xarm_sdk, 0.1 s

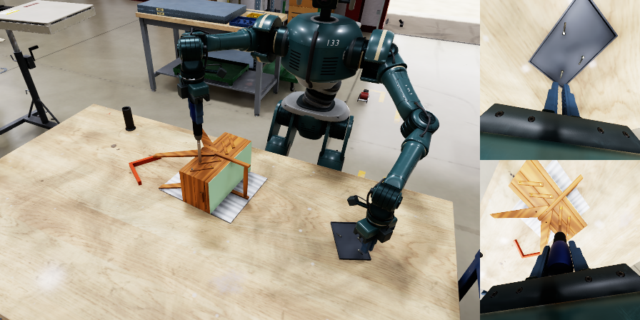R 565 -231 338, -1 0 -100, 57 82 0, 35. L 579 349 49, -1 0 -100, -80 61 1, 9. Base. Camera 1315 269 860, -72 -34 -61, -43 90 1
right.set_servo_cartesian([565.4, -230.9, 337.8, -180.0, -0.5, 145.6])
right.set_gripper_position(267)
left.set_servo_cartesian([578.8, 348.5, 48.6, 179.5, -0.1, -127.3])
left.set_gripper_position(70)
base.move(0.0, 0.0, 0.0)

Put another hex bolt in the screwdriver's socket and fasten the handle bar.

right.set_servo_cartesian([564.7, -230.3, 344.2, -180.1, -0.5, 145.6])
right.set_gripper_position(8)
left.set_servo_cartesian([578.3, 348.8, 49.1, 179.6, 0.0, -127.3])
left.set_gripper_position(74)
base.move(-0.1, -0.2, 0.0)
